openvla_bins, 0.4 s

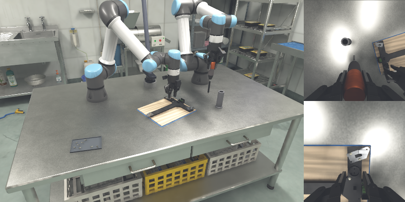R 138 -43 1427, 0 88 48, 78 -30 54, 39. L 374 -219 1323, 0 88 47, -94 16 -31, 35. Camera 700, 0 -88 -48

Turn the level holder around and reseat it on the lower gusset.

128 137 133 128 128 128 118 128 128 128 128 128 128 1
